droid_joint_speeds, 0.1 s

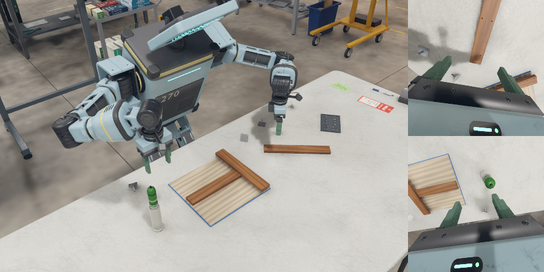R joints 115 61 -71 106 -85 108 -134, 471 -341 283, 0 0 -100, 1 -100 0, 70. L joints 84 56 -58 117 77 -101 102, 443 287 137, 0 0 -100, 74 -67 0, 106. Torso joints 414. Base. Camera 1349 -780 1122, -65 47 -60, 61 79 -4

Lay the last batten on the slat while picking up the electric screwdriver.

[0.00, 0.00, 0.00, 0.00, 0.00, 0.00, 0.00, 0.36, -0.17, 0.01, -0.07, -0.07, -0.18, 0.18, -0.08, 0.00, 0.000, 0.000, 0.000, 0.00]
